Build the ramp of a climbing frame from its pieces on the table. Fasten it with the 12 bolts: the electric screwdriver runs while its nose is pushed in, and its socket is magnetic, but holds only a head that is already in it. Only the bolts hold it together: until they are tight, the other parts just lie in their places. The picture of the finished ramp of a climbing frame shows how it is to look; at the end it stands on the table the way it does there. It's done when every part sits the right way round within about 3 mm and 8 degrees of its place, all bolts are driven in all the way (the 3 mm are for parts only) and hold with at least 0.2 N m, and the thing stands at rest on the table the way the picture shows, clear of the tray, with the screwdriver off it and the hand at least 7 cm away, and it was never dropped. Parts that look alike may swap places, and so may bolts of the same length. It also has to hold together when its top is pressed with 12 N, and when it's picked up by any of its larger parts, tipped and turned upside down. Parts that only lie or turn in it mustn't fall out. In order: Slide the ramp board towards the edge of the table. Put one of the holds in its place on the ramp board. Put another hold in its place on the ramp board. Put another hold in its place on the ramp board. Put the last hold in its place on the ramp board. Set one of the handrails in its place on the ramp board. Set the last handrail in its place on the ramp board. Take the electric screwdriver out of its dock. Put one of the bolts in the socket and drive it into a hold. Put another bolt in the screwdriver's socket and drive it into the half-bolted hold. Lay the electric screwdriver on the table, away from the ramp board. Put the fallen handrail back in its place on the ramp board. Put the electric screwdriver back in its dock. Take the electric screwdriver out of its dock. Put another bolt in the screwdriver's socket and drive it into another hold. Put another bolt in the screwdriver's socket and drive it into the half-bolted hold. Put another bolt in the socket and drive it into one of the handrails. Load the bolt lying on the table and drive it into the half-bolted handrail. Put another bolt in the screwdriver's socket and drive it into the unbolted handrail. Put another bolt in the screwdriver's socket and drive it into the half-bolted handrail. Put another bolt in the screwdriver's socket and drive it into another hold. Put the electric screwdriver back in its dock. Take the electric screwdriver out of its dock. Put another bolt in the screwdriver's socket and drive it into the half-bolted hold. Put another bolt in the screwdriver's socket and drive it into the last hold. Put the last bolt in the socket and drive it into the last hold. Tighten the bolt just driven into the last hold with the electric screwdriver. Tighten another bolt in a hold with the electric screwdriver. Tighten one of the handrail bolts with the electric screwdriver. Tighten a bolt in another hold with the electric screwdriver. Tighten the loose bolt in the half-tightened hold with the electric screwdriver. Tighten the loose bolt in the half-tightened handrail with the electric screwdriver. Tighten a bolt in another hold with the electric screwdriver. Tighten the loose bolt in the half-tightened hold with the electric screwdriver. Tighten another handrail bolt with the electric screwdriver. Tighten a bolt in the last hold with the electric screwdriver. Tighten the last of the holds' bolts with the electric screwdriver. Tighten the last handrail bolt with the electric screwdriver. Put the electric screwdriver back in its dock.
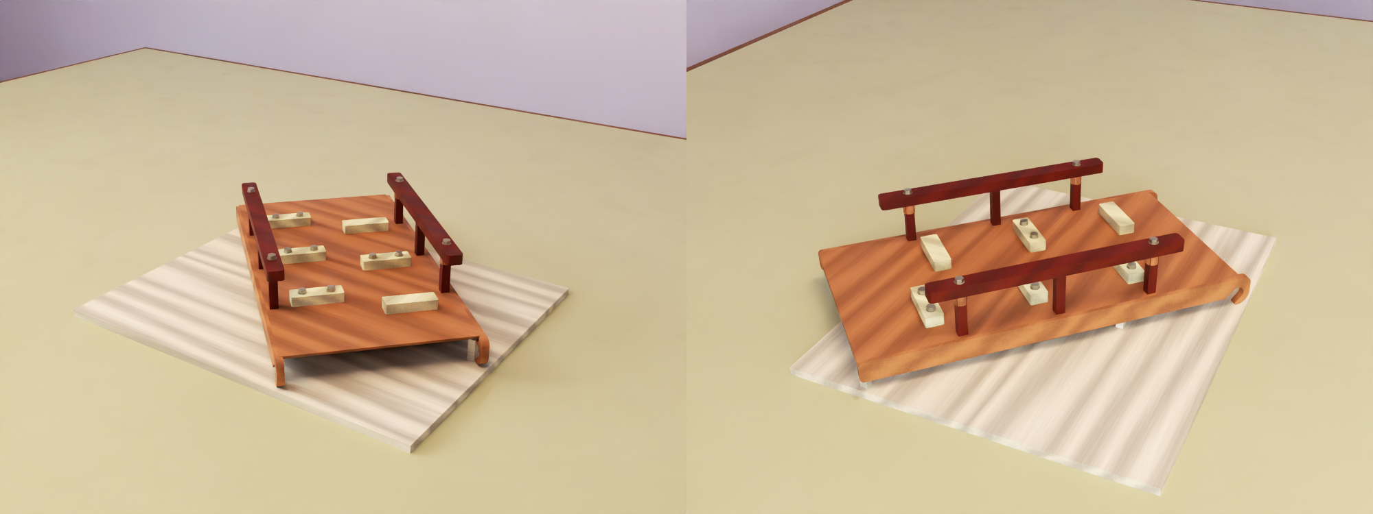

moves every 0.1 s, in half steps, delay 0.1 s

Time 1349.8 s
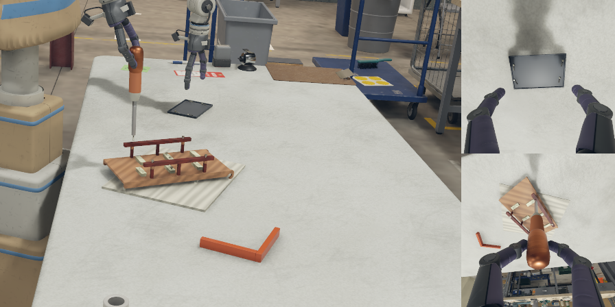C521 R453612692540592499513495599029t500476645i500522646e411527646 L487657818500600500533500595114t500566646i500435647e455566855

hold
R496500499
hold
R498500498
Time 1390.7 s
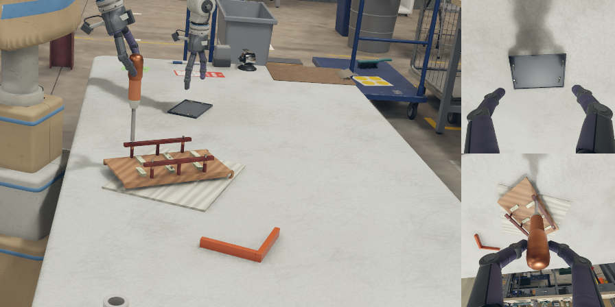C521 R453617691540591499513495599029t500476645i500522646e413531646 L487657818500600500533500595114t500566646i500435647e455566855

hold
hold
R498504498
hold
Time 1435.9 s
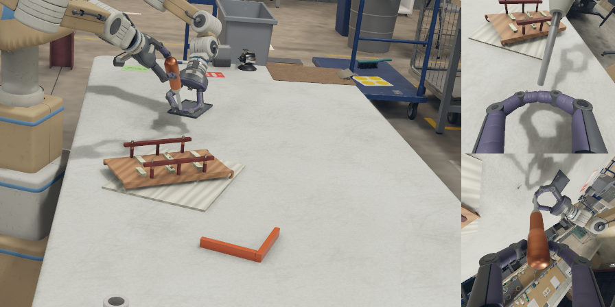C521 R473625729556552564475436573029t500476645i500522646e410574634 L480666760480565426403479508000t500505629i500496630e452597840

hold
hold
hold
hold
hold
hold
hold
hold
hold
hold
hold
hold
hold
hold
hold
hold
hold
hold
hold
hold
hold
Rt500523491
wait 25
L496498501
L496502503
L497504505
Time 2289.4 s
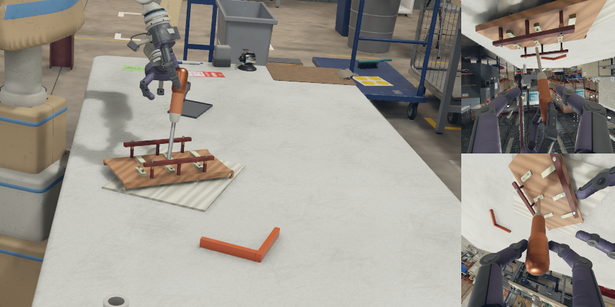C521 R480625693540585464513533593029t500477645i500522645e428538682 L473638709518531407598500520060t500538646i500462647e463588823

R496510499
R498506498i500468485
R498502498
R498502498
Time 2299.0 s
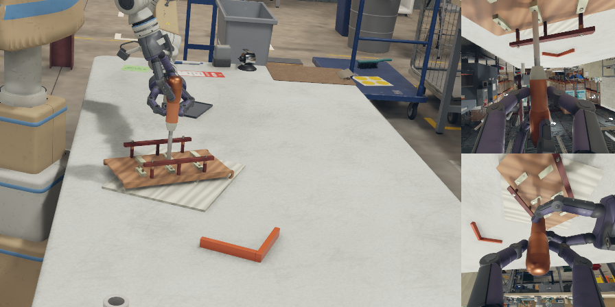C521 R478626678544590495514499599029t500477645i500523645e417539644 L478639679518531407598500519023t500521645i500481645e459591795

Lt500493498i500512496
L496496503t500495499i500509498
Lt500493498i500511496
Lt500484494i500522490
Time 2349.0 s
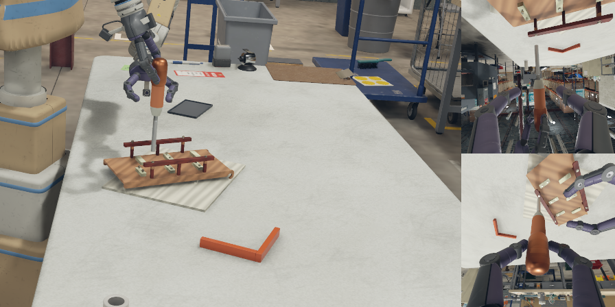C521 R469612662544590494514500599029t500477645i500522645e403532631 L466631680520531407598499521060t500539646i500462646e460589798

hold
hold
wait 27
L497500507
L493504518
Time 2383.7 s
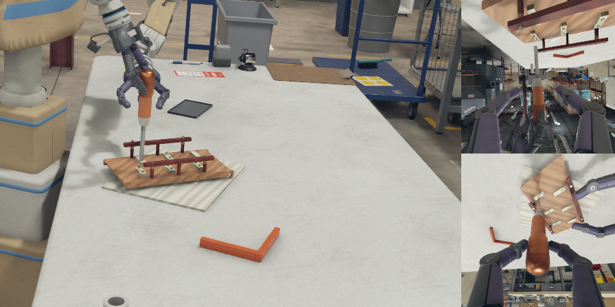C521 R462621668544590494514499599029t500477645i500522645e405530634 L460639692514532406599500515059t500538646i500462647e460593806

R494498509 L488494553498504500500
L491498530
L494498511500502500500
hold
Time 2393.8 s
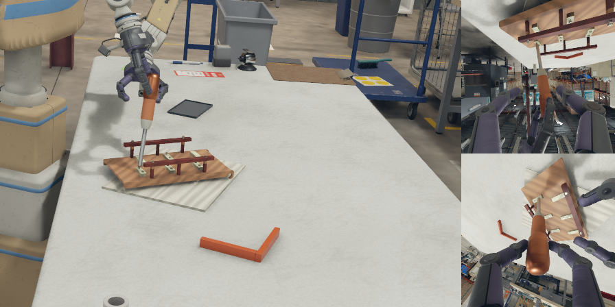C521 R463628685540585464513533593029t500477645i500522645e425532674 L458638701511531406599500512059t500538646i500462647e462592816

R494490467520500498500
R490488457526500497500
R489490451528500497500
R489492451530500496500
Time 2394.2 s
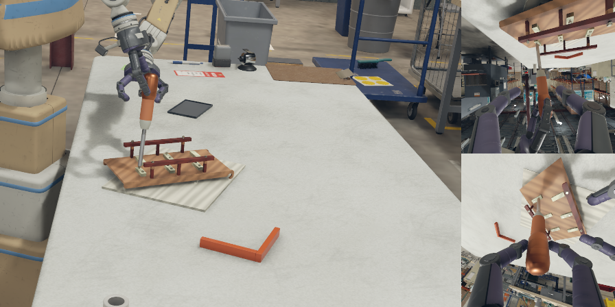C521 R463627681541587472514525596029t500477645i500522645e422530661 L458638701511531406599500512059t500538646i500462647e462592816

R491492455528500497500
R493494463524500496500
R495498474518500497500
R495502487
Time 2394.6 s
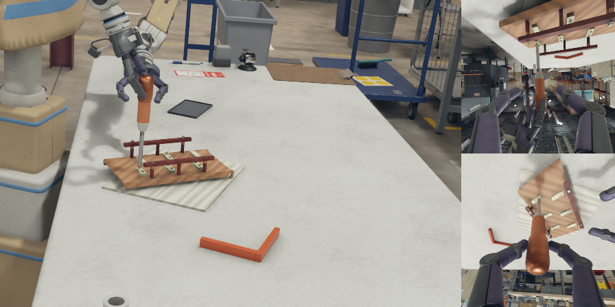C521 R461625671544589491514504599029t500477645i500522645e411531639 L458639701511531406599500512059t500538646i500462647e462592816

R497506496
R498508500
R498506502
R498506500
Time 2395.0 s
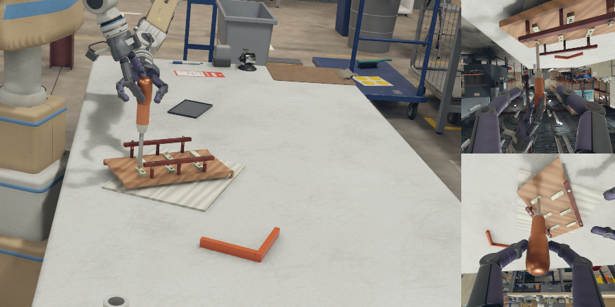C521 R461626670544589494514499599029t500477645i500522645e408533635 L458638701511531406599500512059t500538646i500462647e462592816

hold
R498502500
hold
R498496502
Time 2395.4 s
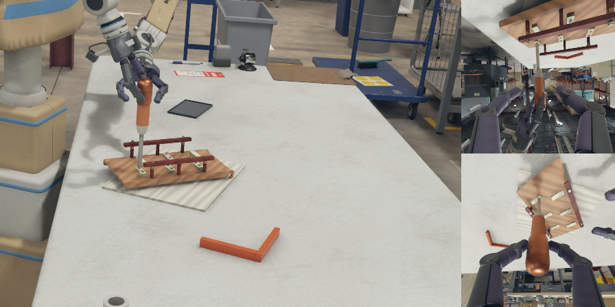C521 R461627669544589494514499599029t500477645i500522645e408534635 L458639701511531406599500512059t500538646i500462647e462592816

R498492500
Re501494504
hold
hold
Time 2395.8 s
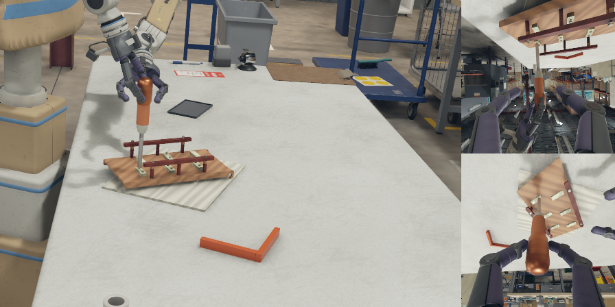C521 R461626669544590494514499599029t500477645i500522645e408533635 L458639701511531406599500512059t500538646i500462647e462592816

hold
hold
R498496502
hold
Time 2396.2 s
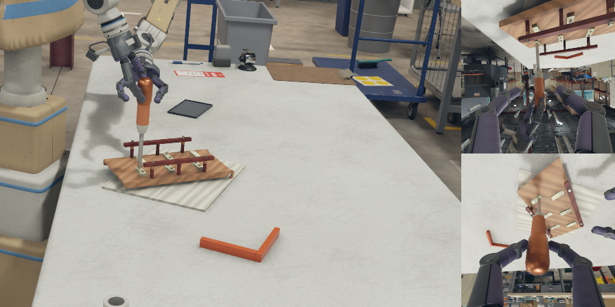C521 R461626669544590494514499599029t500477645i500522645e408533635 L458639701511531406599500512059t500538646i500462647e462592816

hold
hold
hold
hold
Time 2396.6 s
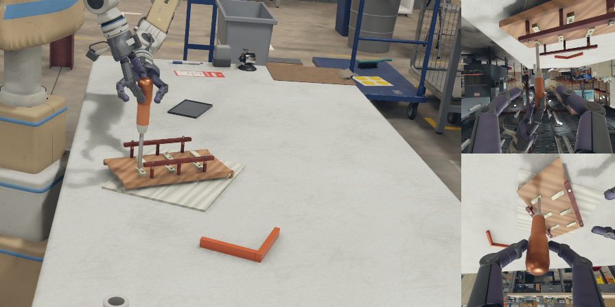C521 R461626669544590494514499599029t500477645i500522645e408533635 L458639701511531406599500512059t500538646i500462647e462592816

hold
hold
hold
hold
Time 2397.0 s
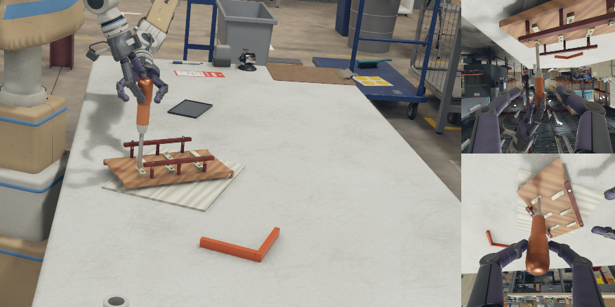C521 R461626669544590494514499599029t500477645i500522645e408533635 L458639701511531406599500512059t500538646i500462647e462592816

hold
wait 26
L498496500t500499500i500501500
L499498494t500495499i500508499
L501498484t500488498i500518497
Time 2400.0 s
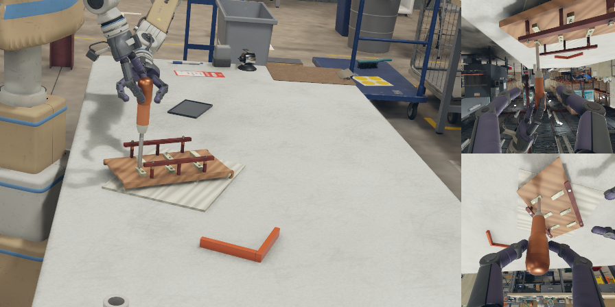C521 R461626669544590494514499599029t500477645i500522645e408533635 L458639701511531406599500512059t500538646i500462647e462592816

L504496458t500482496i500526493
L508494435t500503501i500495501e498498435
L511494419
L512496414t500508502i500487503
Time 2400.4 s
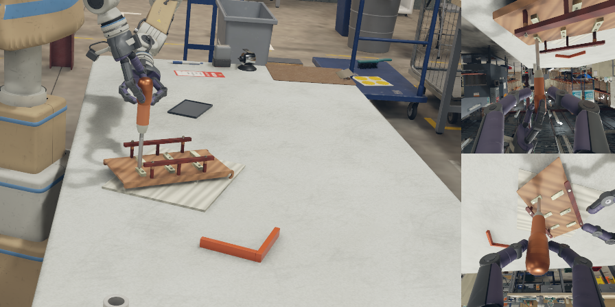C521 R461626669544590494514499599029t500477645i500522645e408533635 L459638693511531406599500512027t500525644i500481643e461592809

L508496425500498500500
L505496438
L504496455
L503496465
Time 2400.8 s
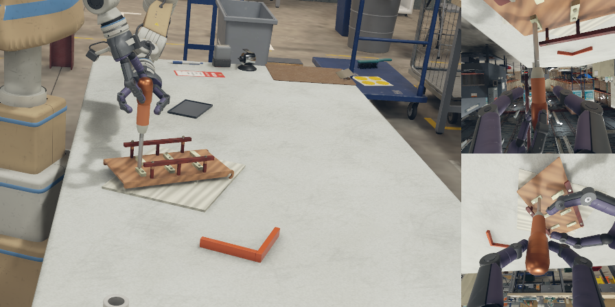C521 R461626669544590494514499599029t500477645i500522645e408533635 L461638677511531406599500512049t500533646i500468646e458593794

L502498479
L500500490
hold
hold
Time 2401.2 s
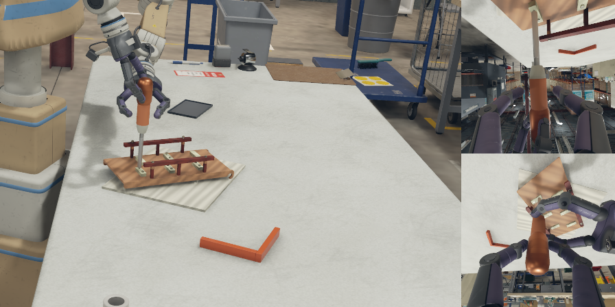C521 R461626669544590494514499599029t500477645i500522645e408533635 L462638671512531406599500512048t500533646i500468646e455593789

L498496502
hold
hold
hold
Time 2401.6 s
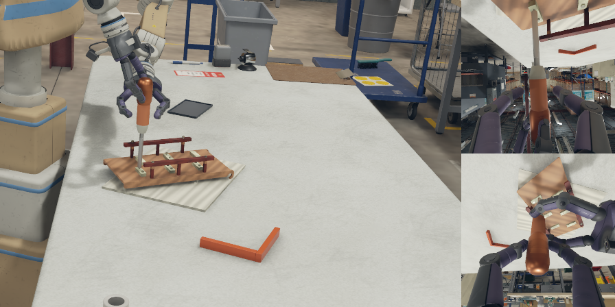C521 R461626669544590494514499599029t500477645i500522645e408533635 L462638671512531406599500512048t500533646i500468646e455593789

hold
Lt500498500i500503500
L496498503t500492499i500512498
Lt500485497i500521495
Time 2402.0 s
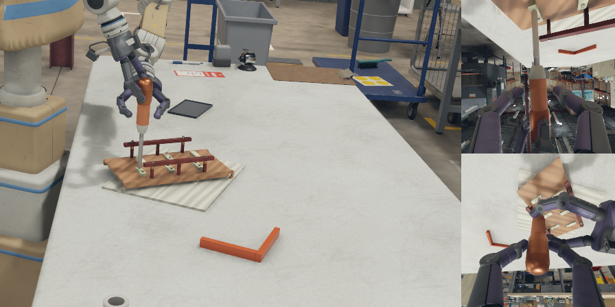C521 R461626669544590494514499599029t500477645i500522645e408533635 L462638671512531406599500512048t500533646i500468646e455593789

Lt500500501i500499500
L496496503t500502501i500497502
Li500493502
Li500498501
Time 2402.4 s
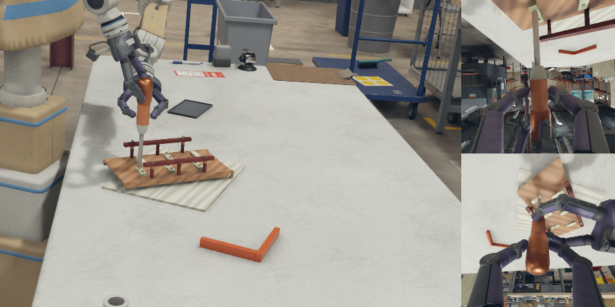C521 R461626669544590494514499599029t500477645i500522645e408533635 L462639671512531406599500512035t500527646i500476646e455593789

Lt500495500i500503500
Lt500494499i500509498
Lt500486496i500522493
Lt500479491i500531486
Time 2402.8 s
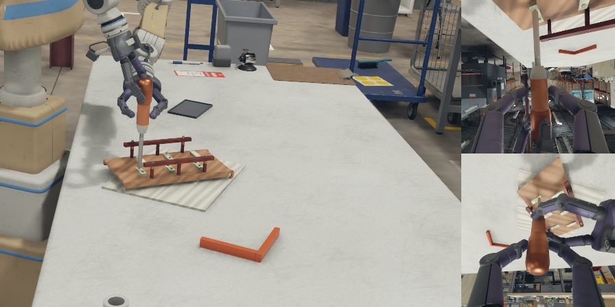C521 R461626669544590494514499599029t500477645i500522645e408533635 L462638671512531406599500512030t500524646i500477646e455593789

Ri500467484 Lt500478490i500530485
Lt500478490
Lt500477490i500531485
hold
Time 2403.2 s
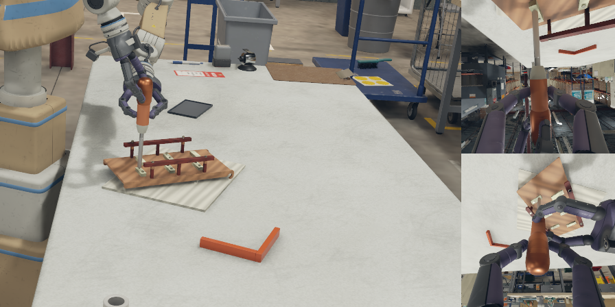C521 R461626669544590494514499599029t500477645i500522645e408533635 L462639671512531406599500513023t500522645i500482645e455593789

hold
hold
hold
hold
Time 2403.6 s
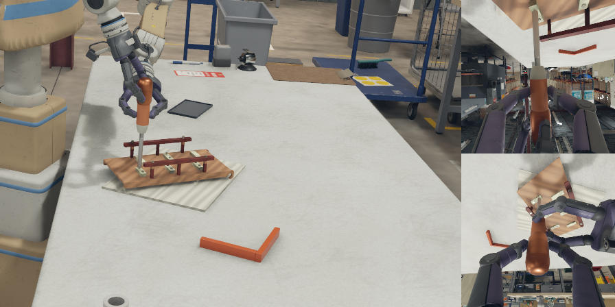C521 R461626669544590494514499599029t500477645i500522645e408533635 L462639671512531406599500513023t500521645i500482645e455593789

hold
hold
hold
hold
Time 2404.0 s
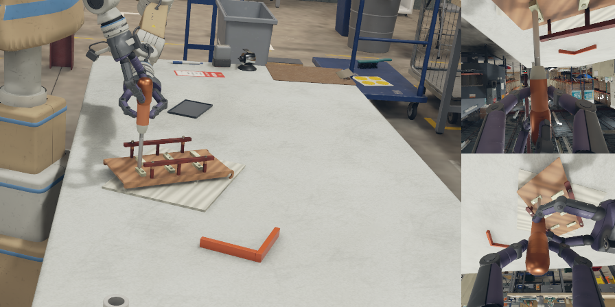C521 R461626669544590494514499599029t500477645i500522645e408533635 L462639671512531406599500513023t500522645i500482645e455593789

hold
hold
hold
hold
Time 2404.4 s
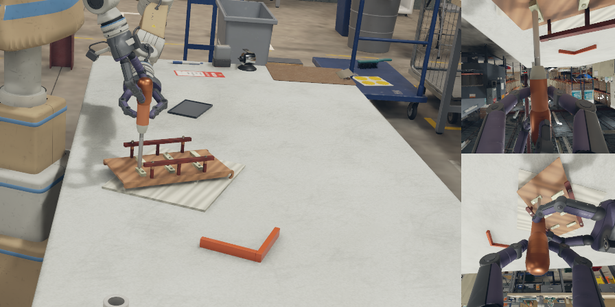C521 R461626669544590494514499599029t500477645i500522645e408533635 L462639671512531406599500513023t500522645i500482645e455593789

hold
R498498502 L499498504
R499502504 L499500504
R497504505 L499502504
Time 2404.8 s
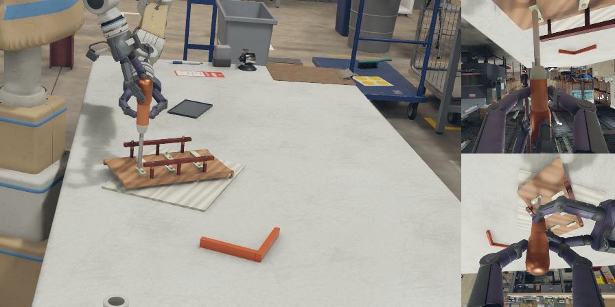C521 R461626669544590494514499599029t500477645i500522645e408533635 L462639671512531406599500512023t500521645i500482645e455593789

R496504503 L498504502
R498504502 L498504502t500477491
hold
hold
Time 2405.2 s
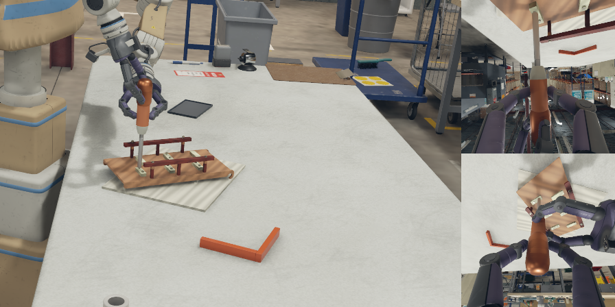C521 R461627669544589494514499599029t500477645i500522645e408533635 L462639671512531406599500512023t500521645i500482645e454594788

hold
hold
R496502503
hold
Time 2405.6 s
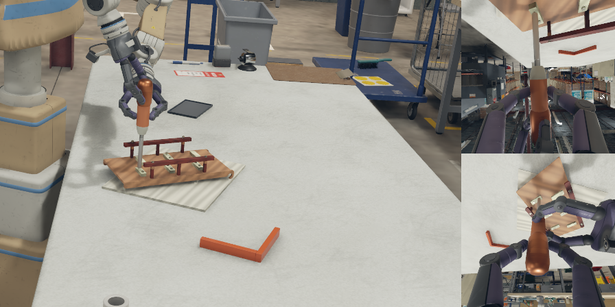C521 R461627669544590494514499599029t500477645i500522645e408534635 L462639671512531406599500513023t500521645i500482645e454594788

R498500502
Li500532484
L498500502
R498502502
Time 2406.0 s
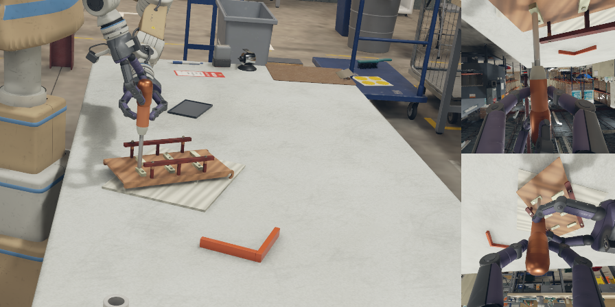C521 R461627669544590494514499599029t500477645i500522645e408534635 L462640671512531406599500513023t500521645i500482645e454594788

L496500503
L496500503
hold
L497500505
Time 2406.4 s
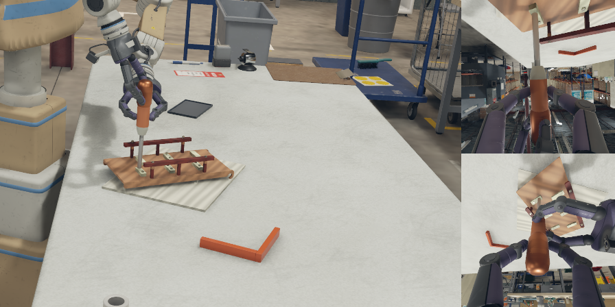C521 R461628669544590494514499599029t500477645i500522645e408534635 L462640671512531406599500513023t500521645i500482645e454594788

R498502502
hold
Lt500477490
L498500502
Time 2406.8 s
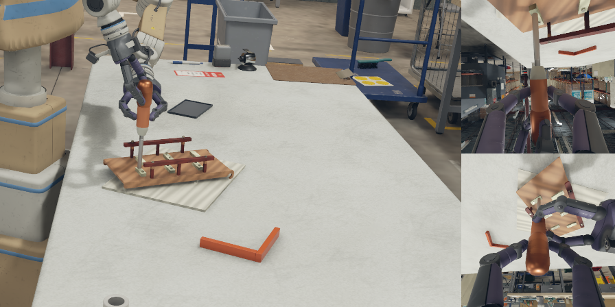C521 R461628669544589494514499599029t500477645i500522645e408534635 L462640671512531406599500513023t500522645i500482645e454594788

hold
R496500503
hold
hold
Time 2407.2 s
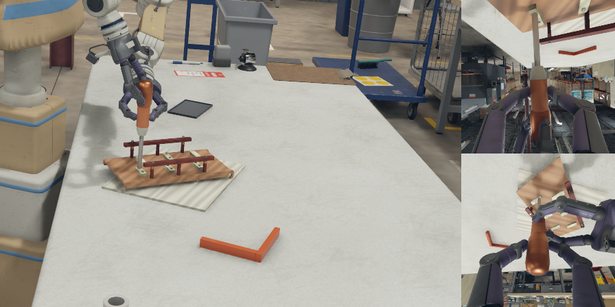C521 R461628669544589494514499599029t500477645i500522645e408534635 L462640671512531406599500513023t500521645i500482645e454595788

R498500502
hold
Ri500468486 L498500502t500478491
R498502502i500468485
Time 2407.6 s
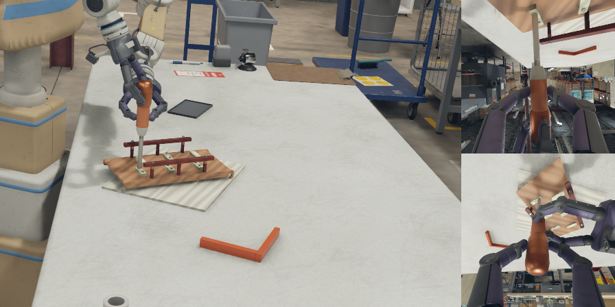C521 R461628669544589494514500599029t500477645i500522645e408534635 L462640671512531406599500513023t500521645i500481645e454595788

hold
hold
R496502503 L498500502
hold
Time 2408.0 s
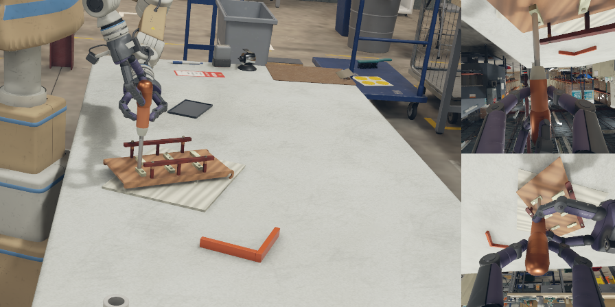C521 R461628669544589494514499599029t500477645i500522645e409534635 L462640671512531406599500512023t500521645i500481645e454595788

hold
hold
hold
hold
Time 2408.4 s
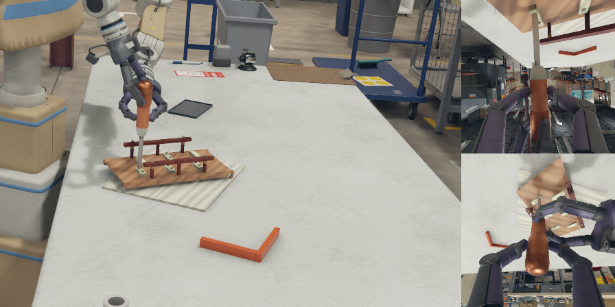C521 R461628669544589494514500599029t500477645i500522645e409534635 L462640671512531406599500512023t500521645i500481645e454595788

hold
hold
hold
hold
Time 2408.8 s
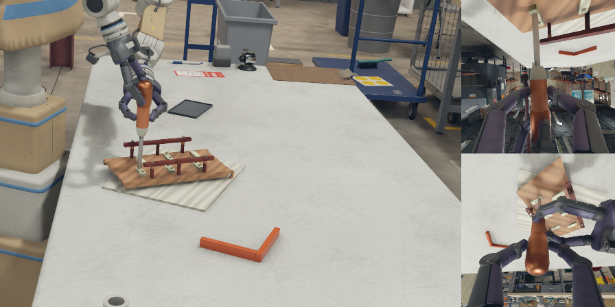C521 R461628669544589494514499599029t500477645i500522645e409534635 L462640671512531406599500512023t500521645i500481645e454595788

hold
Rt500523491
hold
hold
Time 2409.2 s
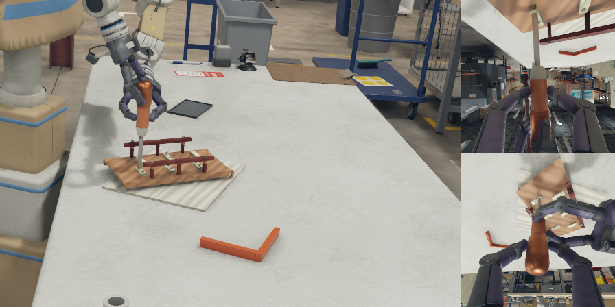C521 R461628669544589494514499599029t500477645i500522645e409534635 L462640671512531406599500512023t500521645i500481645e454595788

hold
R496498503 L498496502
R497492505 L496490503
R499490504 L498488502i500532483
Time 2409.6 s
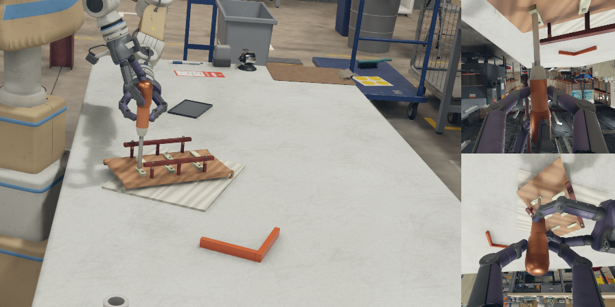C521 R461628669544589494514500599029t500477645i500522645e408534635 L462640671512531406599500512023t500521645i500481645e454595788

L498492502
Lt500488496i500517493
Lt500499500i500500501
Lt500502500i500498500
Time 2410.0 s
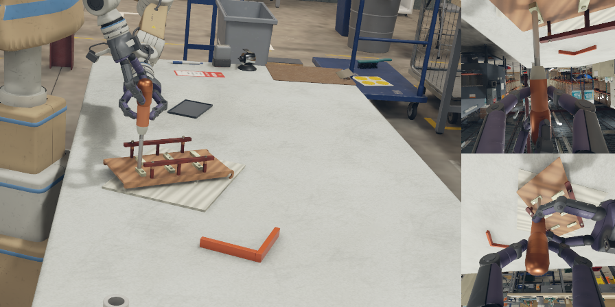C521 R461627669544590494514499599029t500477645i500522645e408533635 L462639671512531406599500513023t500521645i500482645e455594788

Lt500504500i500496500
L498496502t500507500i500491500
Lt500508500i500491500
Lt500504501i500493501
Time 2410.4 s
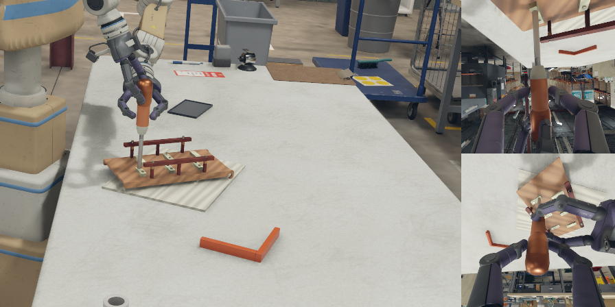C521 R461627669544590494514499599029t500477645i500522645e408533635 L461639671512531406599500512030t500525645i500478646e455594789

hold
Lt500505500i500493500
Li500494500
Lt500505500i500495500
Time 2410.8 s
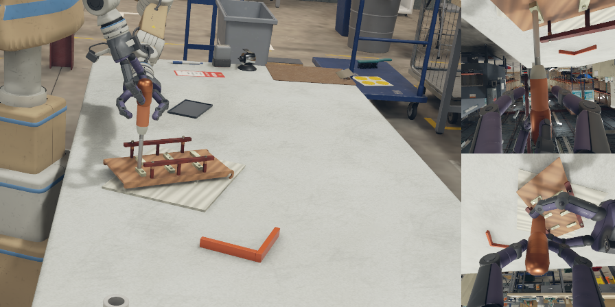C521 R461627669544590494514499599029t500477645i500522645e408533635 L461639671512531406599500512046t500532646i500469646e455594789

hold
L497498507t500503500i500497500
L496498513
L495498529e512492520
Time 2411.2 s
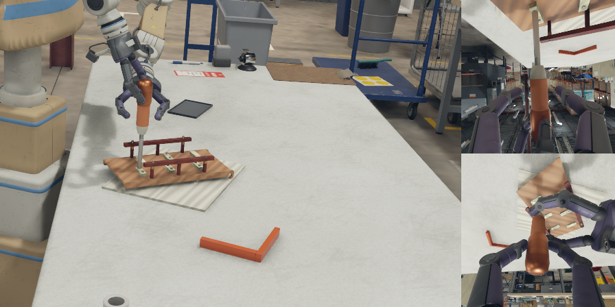C521 R461627669544590494514499599029t500477645i500522645e408533635 L461639671512531406599500512056t500537646i500464646e455594789

L495496550
L492496565
L491496569
L491498559
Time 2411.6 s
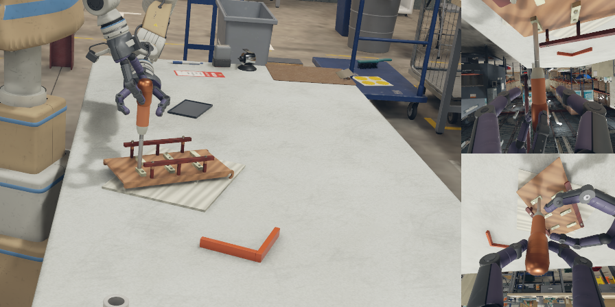C521 R461627669544590494514499599029t500477645i500522645e408533635 L461639679512531406599500513059t500539646i500463646e458593796

L493498538
L494498520
hold
hold
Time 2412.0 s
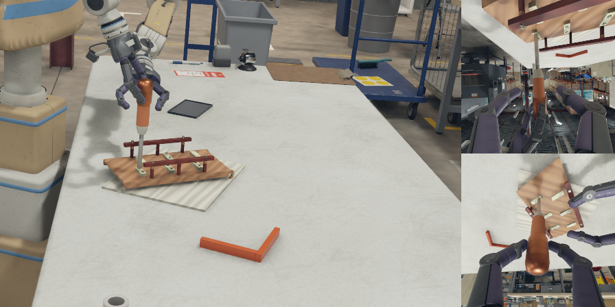C521 R461627670544590494514500599029t500477645i500522645e408533635 L460639688512531406599500513059t500539646i500463646e460593804

hold
hold
hold
hold
